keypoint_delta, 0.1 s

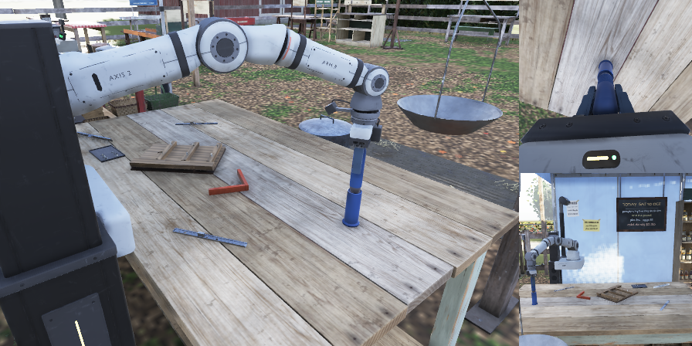R 259 400 868, -1 100 -1, 38 1 92, 32. Base. Camera 578, 0 44 90, 100 0 0

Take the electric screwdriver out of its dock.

R500479500512501531488500472 B500500500
